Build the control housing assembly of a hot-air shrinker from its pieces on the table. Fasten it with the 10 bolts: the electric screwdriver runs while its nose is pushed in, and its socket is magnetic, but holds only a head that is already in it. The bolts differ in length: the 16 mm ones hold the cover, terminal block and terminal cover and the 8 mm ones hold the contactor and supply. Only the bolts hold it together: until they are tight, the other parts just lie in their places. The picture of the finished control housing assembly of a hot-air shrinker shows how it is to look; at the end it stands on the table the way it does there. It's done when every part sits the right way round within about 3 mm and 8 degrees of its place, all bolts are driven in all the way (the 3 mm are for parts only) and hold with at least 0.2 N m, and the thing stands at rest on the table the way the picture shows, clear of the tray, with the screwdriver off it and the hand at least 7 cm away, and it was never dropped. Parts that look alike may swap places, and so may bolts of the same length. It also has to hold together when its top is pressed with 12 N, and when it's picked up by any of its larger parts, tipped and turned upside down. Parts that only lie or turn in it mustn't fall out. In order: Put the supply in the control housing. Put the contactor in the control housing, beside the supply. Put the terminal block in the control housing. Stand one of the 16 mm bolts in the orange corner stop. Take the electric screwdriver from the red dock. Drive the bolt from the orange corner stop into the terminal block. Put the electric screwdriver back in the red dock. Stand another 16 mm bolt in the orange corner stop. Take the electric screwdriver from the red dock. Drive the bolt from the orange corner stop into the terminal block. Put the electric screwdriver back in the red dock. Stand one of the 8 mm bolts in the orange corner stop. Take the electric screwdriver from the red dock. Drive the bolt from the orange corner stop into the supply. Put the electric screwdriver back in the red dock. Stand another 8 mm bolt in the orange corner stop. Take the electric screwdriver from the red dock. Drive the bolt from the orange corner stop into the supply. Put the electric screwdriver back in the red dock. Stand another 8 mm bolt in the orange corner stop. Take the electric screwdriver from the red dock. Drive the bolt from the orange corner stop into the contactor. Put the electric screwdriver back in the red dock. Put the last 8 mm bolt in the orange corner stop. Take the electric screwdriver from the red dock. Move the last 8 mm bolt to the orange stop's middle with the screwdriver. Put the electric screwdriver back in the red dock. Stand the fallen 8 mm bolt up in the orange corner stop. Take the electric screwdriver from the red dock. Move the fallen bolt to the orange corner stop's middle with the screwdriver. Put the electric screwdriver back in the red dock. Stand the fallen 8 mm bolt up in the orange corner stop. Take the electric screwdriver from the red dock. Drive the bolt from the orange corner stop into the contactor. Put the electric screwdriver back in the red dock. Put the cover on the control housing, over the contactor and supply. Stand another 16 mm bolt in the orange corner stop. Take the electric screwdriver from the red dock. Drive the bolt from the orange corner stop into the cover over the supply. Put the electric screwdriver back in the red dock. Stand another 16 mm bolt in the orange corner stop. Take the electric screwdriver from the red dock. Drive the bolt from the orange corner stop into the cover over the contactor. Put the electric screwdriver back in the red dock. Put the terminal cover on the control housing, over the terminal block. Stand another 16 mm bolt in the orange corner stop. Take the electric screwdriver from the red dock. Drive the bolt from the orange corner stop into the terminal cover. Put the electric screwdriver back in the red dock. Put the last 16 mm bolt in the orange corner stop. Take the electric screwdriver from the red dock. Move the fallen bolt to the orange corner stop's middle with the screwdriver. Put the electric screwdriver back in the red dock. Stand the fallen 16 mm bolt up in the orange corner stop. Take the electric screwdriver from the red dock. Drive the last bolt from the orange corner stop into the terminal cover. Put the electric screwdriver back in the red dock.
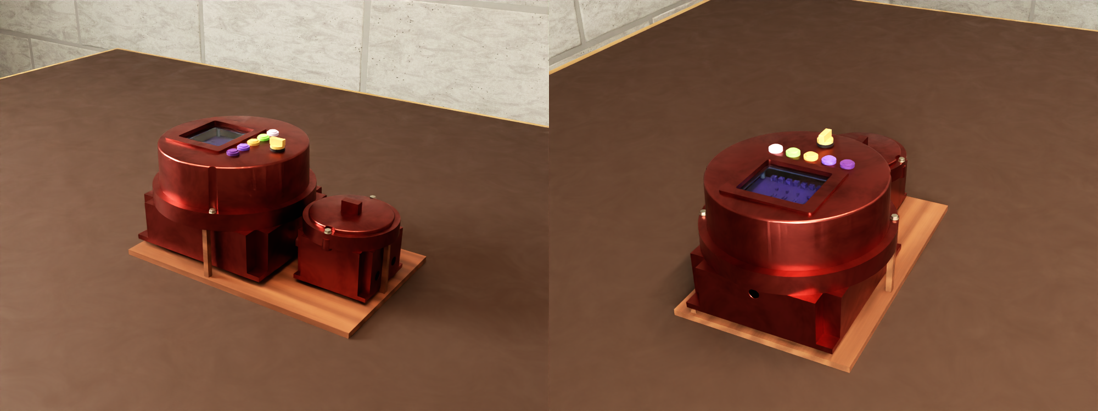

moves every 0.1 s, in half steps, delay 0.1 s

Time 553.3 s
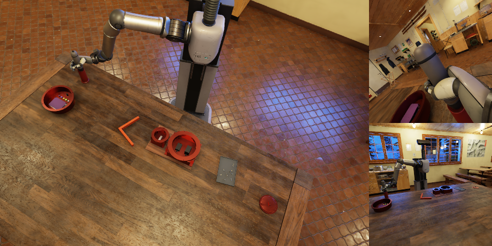C558 R370755485452516414413500548000t515542600i517548605m503545604r490546603e441683502

R500496500
hold
hold
hold
